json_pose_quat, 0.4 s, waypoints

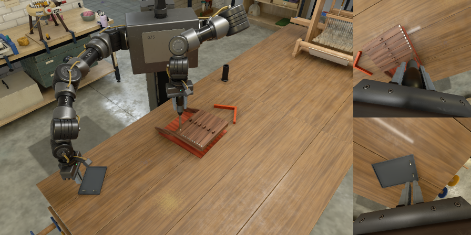R 645 -450 83, 0 4 -100, 98 -20 -1, 7. L 458 16 250, 0 0 -100, 0 -100 0, 35. Base. Camera 1377 -139 1008, -74 11 -66, 17 98 -3
{"right": {"position": [0.645, -0.450, 0.083], "rotation": [0.015, -0.775, -0.631, -0.012], "gripper": 0.007}, "left": {"position": [0.458, 0.016, 0.250], "rotation": [0.001, -1.000, 0.000, 0.001], "gripper": 0.035}, "base": [0.000, 0.000, 0.000]}

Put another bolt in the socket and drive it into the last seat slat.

{"right": {"position": [0.646, -0.456, 0.053], "rotation": [0.001, -0.775, -0.632, -0.004], "gripper": 0.008}, "left": {"position": [0.458, 0.016, 0.251], "gripper": 0.025}, "base": [0.000, 0.000, 0.001]}
